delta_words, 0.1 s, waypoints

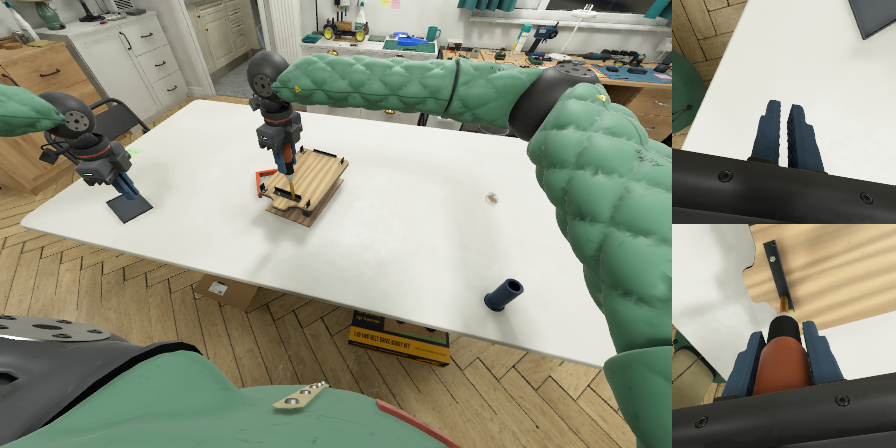R -128 387 537, 1 100 2, 48 -2 87, 34. L -546 442 483, -1 100 0, -9 0 100, 9. Camera 604, 0 76 65, 100 0 0

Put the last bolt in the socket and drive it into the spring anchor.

R down 1 tipleft 1 close 34 L right 1 tipaway 0 open 1
